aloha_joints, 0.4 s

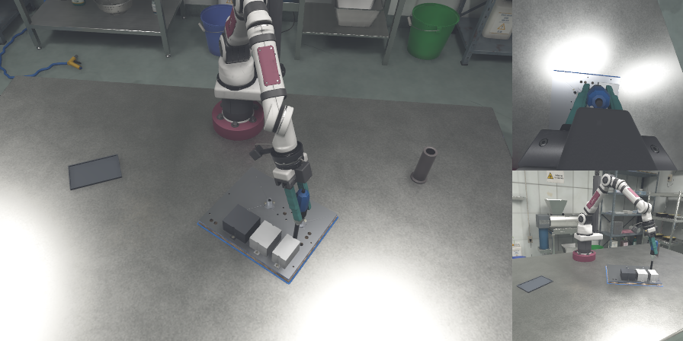R joints -20 31 94 6 45 -65, 455 213 166, 22 28 -94, 87 -49 6, 30. Camera 1034 167 965, -65 -7 -76, -10 99 0
[-0.347, 0.548, 1.636, 0.102, 0.783, -1.129, 0.38]

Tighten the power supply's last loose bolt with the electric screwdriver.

[-0.349, 0.558, 1.642, 0.111, 0.768, -1.130, 0.01]
